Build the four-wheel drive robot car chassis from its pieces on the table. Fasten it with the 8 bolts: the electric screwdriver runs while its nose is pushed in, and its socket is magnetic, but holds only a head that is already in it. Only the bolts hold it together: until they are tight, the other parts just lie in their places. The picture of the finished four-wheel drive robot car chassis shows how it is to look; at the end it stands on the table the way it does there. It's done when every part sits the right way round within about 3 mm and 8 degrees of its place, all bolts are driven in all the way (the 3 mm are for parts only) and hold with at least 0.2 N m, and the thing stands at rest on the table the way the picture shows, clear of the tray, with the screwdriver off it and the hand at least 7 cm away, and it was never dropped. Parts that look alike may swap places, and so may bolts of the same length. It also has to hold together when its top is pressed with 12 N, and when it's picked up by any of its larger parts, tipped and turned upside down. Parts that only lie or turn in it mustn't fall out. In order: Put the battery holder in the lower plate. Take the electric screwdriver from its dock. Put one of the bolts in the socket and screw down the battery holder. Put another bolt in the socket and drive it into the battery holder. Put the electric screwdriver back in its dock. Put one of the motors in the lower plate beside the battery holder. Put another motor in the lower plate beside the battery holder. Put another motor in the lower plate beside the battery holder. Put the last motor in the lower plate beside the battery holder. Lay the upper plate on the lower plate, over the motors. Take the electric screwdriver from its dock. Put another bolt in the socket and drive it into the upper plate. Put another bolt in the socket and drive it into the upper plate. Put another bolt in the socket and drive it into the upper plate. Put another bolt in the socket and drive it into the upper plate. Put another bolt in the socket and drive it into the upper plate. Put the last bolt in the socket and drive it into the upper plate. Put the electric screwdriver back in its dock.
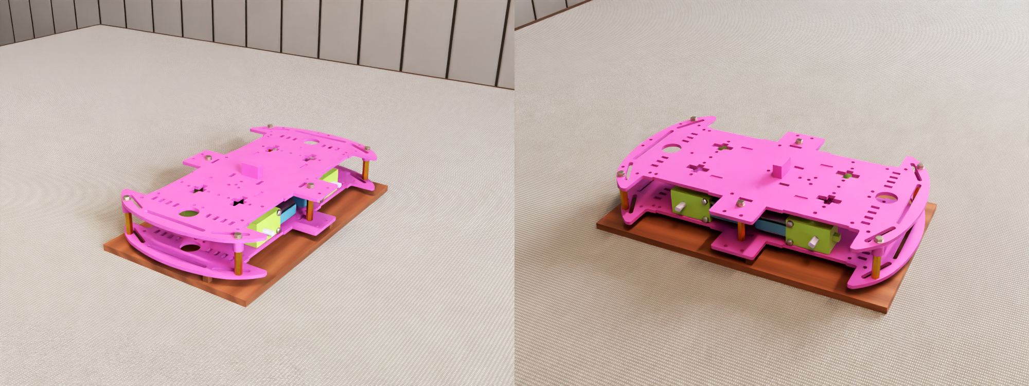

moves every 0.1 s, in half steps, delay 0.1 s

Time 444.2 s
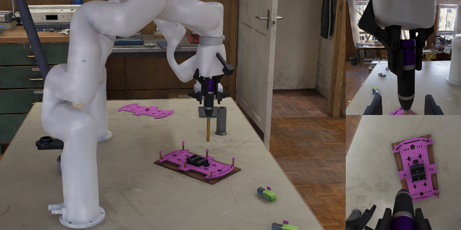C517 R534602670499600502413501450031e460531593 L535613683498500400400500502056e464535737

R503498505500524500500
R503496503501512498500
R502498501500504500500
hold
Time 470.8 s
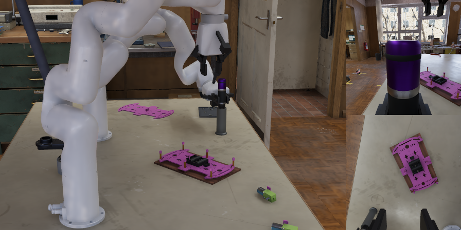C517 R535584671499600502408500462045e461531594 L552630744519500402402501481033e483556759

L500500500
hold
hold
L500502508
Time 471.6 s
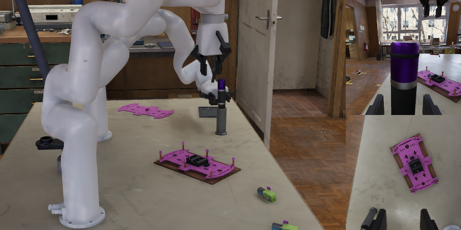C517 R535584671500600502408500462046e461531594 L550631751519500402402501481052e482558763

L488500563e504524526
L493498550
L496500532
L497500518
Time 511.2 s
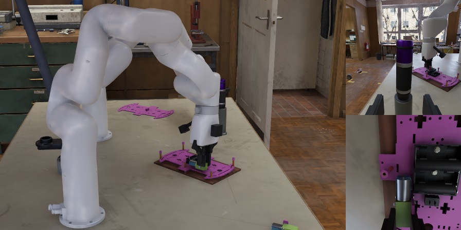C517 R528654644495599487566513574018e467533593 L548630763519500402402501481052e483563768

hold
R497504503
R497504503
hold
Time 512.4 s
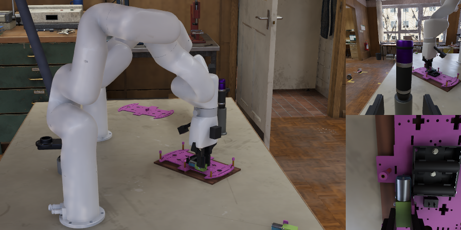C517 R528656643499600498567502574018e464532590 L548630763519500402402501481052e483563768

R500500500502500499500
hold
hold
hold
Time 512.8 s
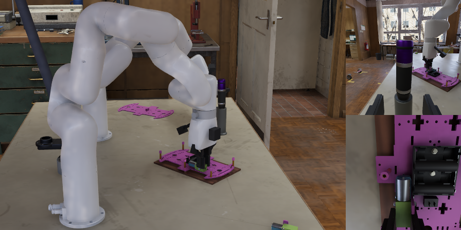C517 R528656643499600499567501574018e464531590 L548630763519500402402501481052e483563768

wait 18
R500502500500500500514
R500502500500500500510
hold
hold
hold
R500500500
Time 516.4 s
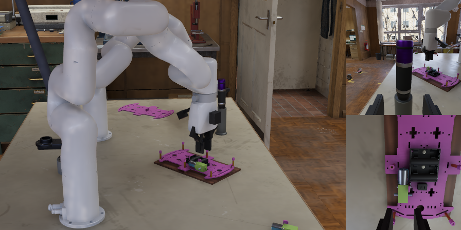C517 R528642643499600499567501574029e457528586 L548630763519500402402501481052e483563768

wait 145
R501500498500500500505
R504500491500508500500
R509500480501518498500
R521498460502532499496
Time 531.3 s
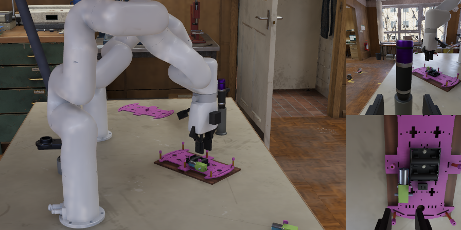C517 R528642642500600499570501571033e457528585 L548630763519500402402501481052e483563768

R528496441502548499500
R538494427502558499500
R538496427504562499500
R541496422504564499500
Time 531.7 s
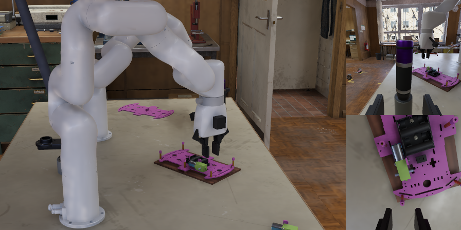C517 R535641629501600501591499541030e456527581 L548630763519500402402501481052e483563768

R540498419504564501500
R539498421504564501500
R542498420504564501500
R543496424504564501500
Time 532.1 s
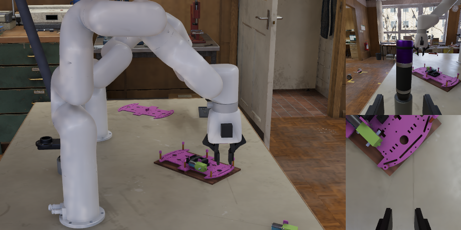C517 R544641611502600504600499491030e457527579 L548630763519500402402501481052e483563768

R542496426504564501500
R543496424506564502500
R539498423505562503500
R540496419505564503500
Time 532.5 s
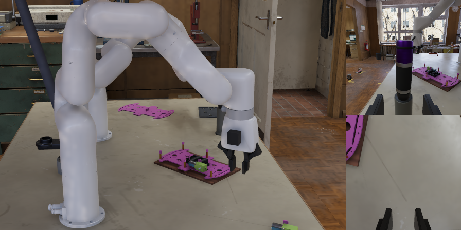C517 R553640594503600507583502445030e461528577 L548630763519500402402501481052e483563768

R537496423505564503500
R539498421505564503500
R541498422505564503500
R541498422505564503500e535514501
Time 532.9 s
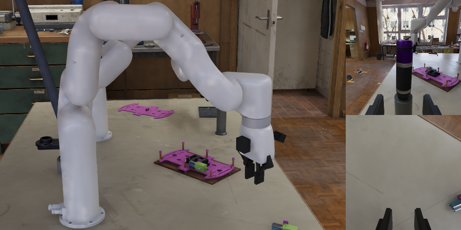C517 R562639577504599510547507412030e467530576 L548630763519500402402501481052e483563768

R539496423505562505500
R538498425505562505500
R540498419505564505500
R542498420507564506500
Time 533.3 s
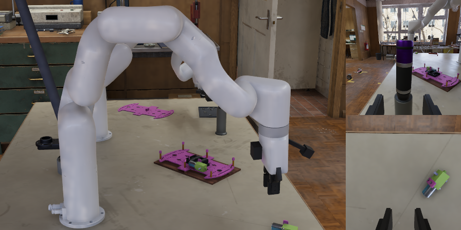C517 R572639558505599512493512401030e475534575 L548630763519500402402501481052e483563768

R544498427507562506500
R534514441505550505500
R523534459505536503500
R513538483504518501500
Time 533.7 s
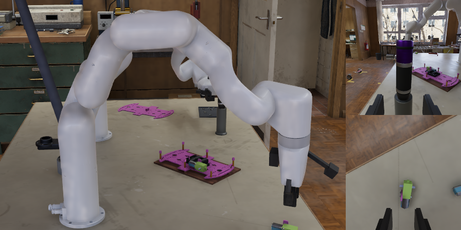C517 R579642545506599515456516412030e485540573 L548630763519500402402501481052e483563768

R507526498500506500500
R503512505
hold
hold
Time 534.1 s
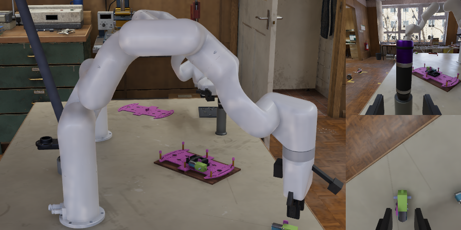C517 R580646544506599515453516413030e487542573 L548630763519500402402501481052e483563768

R500500500
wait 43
R499508502
R500520506
R499538510501500502500
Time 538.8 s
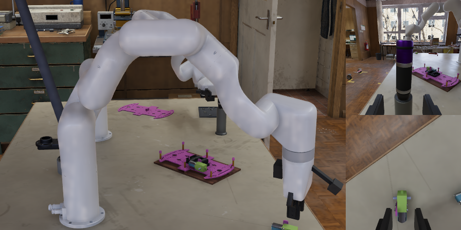C517 R580647544506599515454516413030e488543573 L548630763519500402402501481052e483563768

R501546513
R502544509
R502538509
R501526502
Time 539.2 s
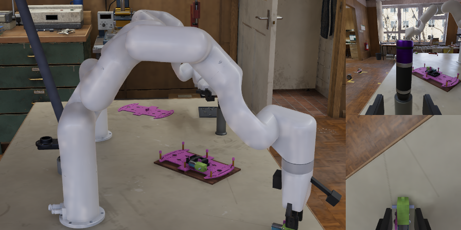C517 R581656547505599515454516413030e492546573 L548630763519500402402501481052e483563768

R501516502
hold
hold
hold
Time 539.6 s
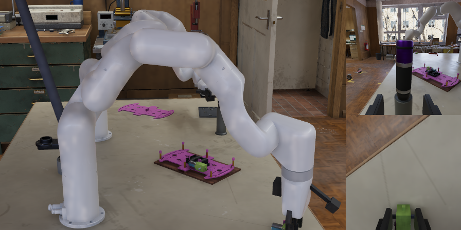C517 R581659547505599515453516413030e492547573 L548630763519500402402501481052e483563768

R500500500500500500478
hold
hold
hold
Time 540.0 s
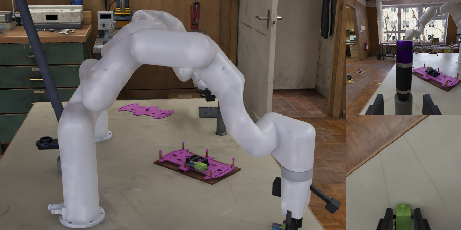C517 R581659547505599515453516413020e492547573 L548630763519500402402501481052e483563768

hold
hold
hold
hold
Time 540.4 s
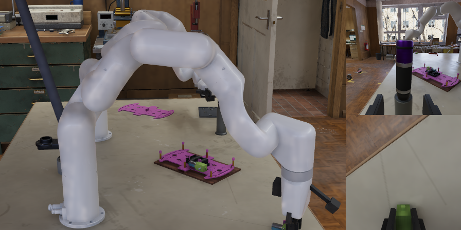C517 R581659547505599515453516413018e492547573 L548630763519500402402501481052e483563768

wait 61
R500498500
R500488500
R499474502500498500500
R497454510501494498500
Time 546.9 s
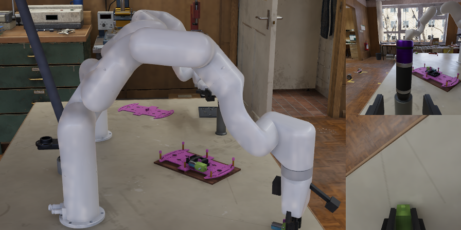C517 R580657547505599515454516413018e491546573 L548630763519500402402501481052e483563768

R490442522501488498500
R482446543499474498500
R471460563497460495500
R463470577497452495500
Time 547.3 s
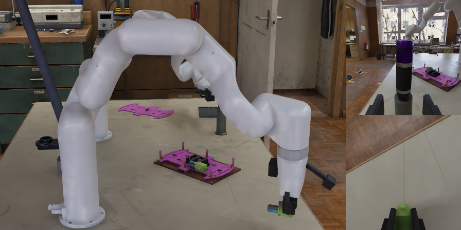C517 R576646557505599515472516405018e482539575 L548630763519500402402501481052e483563768

R462472581498450493500
R462476583498450493500
R461476585498448493500
R462474583498448493500
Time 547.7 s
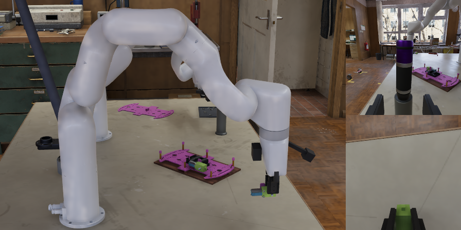C517 R567640577505599515516514402018e471532577 L548630763519500402402501481052e483563768

R460476581498448493500
R460476582498448493500
R460478582498450493500
R462484583498450493500
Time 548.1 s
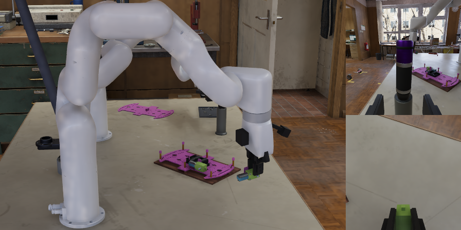C517 R559635593505599515549511414018e461528577 L548630763519500402402501481052e483563768

R462488583496448493500
R460490582497448495500
R459490584498448493500
R457496584498448493500
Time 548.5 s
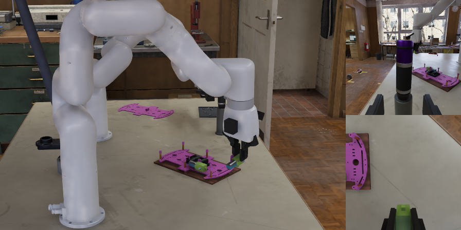C517 R550633612504599514580505440018e455527578 L548630763519500402402501481052e483563768

R457500584498448493500
R456502588498448493500
R458502588498448493500
R458504588498446493500
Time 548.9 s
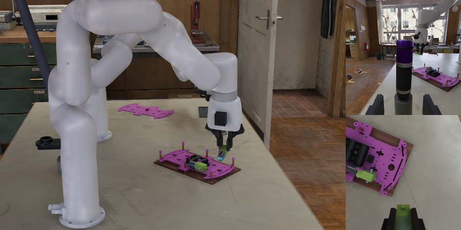C517 R540633630504599514597499476018e453527580 L548630763519500402402501481052e483563768

R459506586498446493500
R462508581498448493500
R460510582498448493500
R460512581498450493500
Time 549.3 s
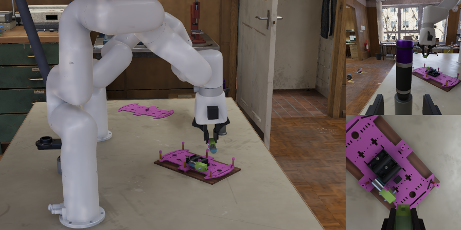C517 R530635651504599513597493522018e455527584 L548630763519500402402501481052e483563768

R461512585498448493500
R460514582498448493500
R462512581498448493500
R463522577498452493500
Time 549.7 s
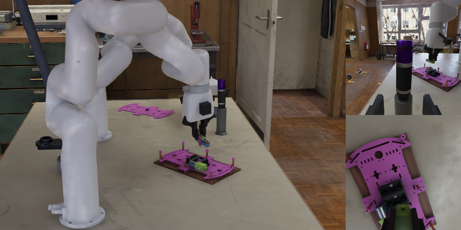C517 R523638667504599512583490555018e458530590 L548630763519500402402501481052e483563768

R465536571500458494500e520518542
R475546547499470496500
R491548520501486498500
R499540504
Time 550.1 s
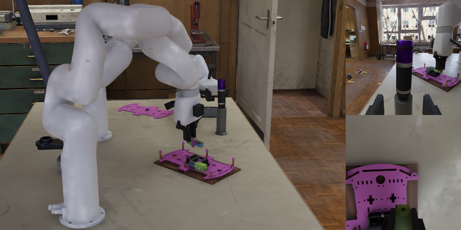C517 R518647678504599512568488573018e463533598 L548630763519500402402501481052e483563768

R498528501
R502510501501500498500
hold
hold
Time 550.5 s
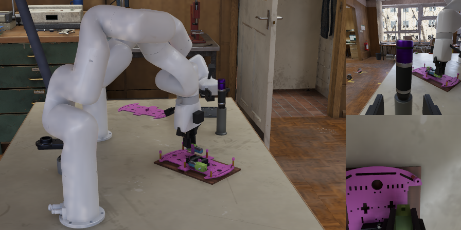C517 R517651678504599513567488573018e465535599 L548630763519500402402501481052e483563768

hold
hold
R500500500
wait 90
R500500500
R500508500
R499516502499500498500
R498516501
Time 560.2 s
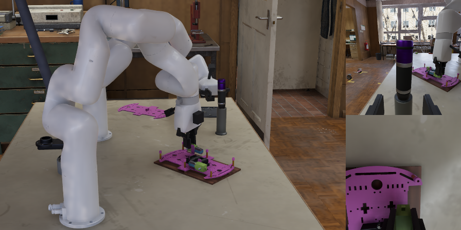C517 R517653678505599512568488573018e465535600 L548630763519500402402501481052e483563768

R498508501
R501506498
R501506498
R501504498
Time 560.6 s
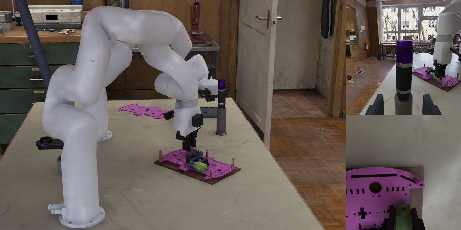C517 R517654679505599512567488573018e465536601 L548630763519500402402501481052e483563768

R501504498499500502500
R499504496
hold
R499504496
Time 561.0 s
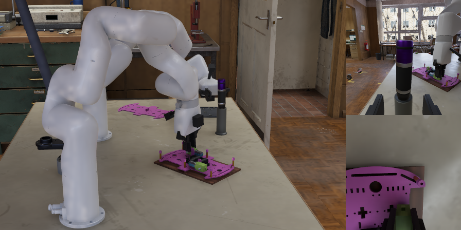C517 R517654678505599512568488573018e466536601 L548630763519500402402501481052e483563768

R499504496
hold
R499504496
hold
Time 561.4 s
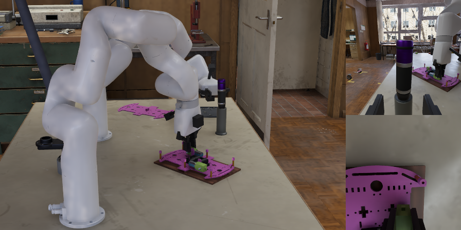C517 R517654678505599512567488573018e466535600 L548630763519500402402501481052e483563768

R498504493
hold
R499504498498500501500
R500504500493500502500
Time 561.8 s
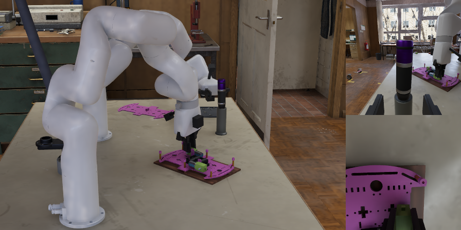C517 R517655678505599511567489573018e466535600 L548630763519500402402501481052e483563768

R501504502486500505500
R501504504484500506500
R500502506484500504500
R501502504489500503500
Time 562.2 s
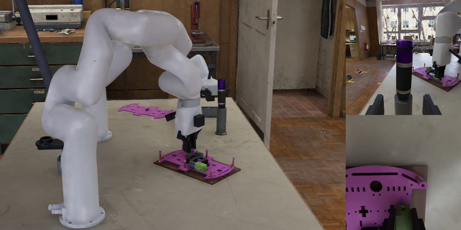C517 R518656678501600499567500574018e468538604 L548630763519500402402501481052e483563768

hold
hold
hold
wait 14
R499500502500500500514
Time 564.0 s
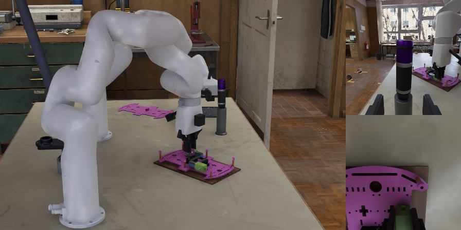C517 R518656679500600499567501574018e468539605 L548630763519500402402501481052e483563768

R499500502500500500510
hold
hold
R501500498
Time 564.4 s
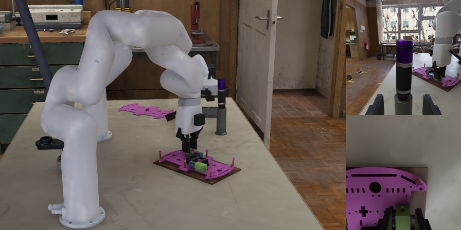C517 R518656679500600499567501574029e468539605 L548630763519500402402501481052e483563768

R501494498
R501484498
R500468500
R498458499
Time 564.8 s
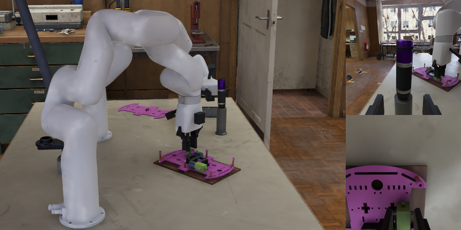C517 R517652679500600499567501574029e467537604 L548630763519500402402501481052e483563768

R500454500
R502460501500500500500
R502470501
R499482502
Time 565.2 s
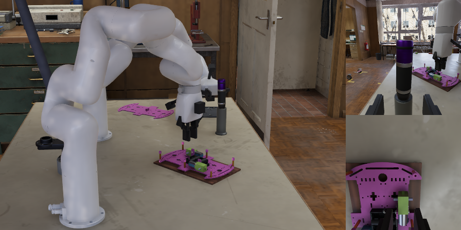C517 R518643679501600499567500574029e464535601 L548630763519500402402501481052e483563768

R499490502
hold
hold
hold
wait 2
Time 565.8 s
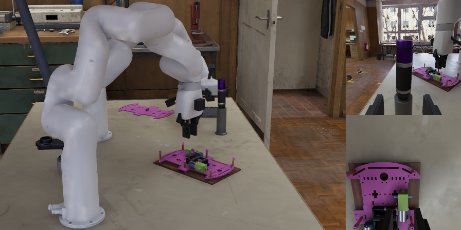C517 R518642679500600499567500574029e464535600 L548630763519500402402501481052e483563768

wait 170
R503500497500502500508
R506498485500510500500
R511494466500524500500
R519488443502540501500
R523482421502554501500
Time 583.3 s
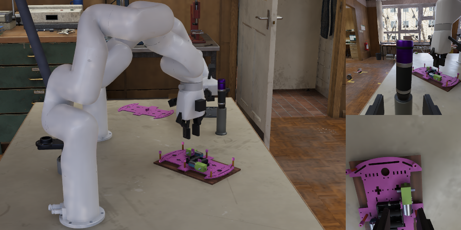C517 R520641672500600500580500561037e462533597 L548630763519500402402501481052e483563768

R527480414502562501500
R525482413500564500500
R529486406500566500500
R528486408500564500500
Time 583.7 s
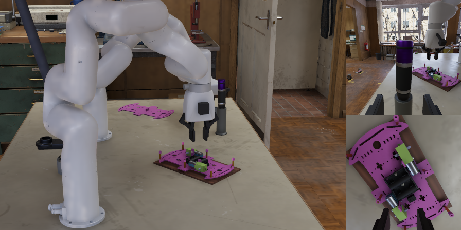C517 R526637652501600501599499516037e456528587 L548630763519500402402501481052e483563768

R531486405500566500500
R530484411502564501500
R533484407501566502500
R533486405499566502500
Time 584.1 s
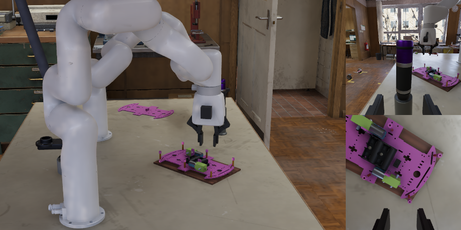C517 R534633629500600502592501460037e451526580 L548630763519500402402501481052e483563768

R532490409499564502500
R532492411500566500500
R531494413500566500500
R532494411500566500500
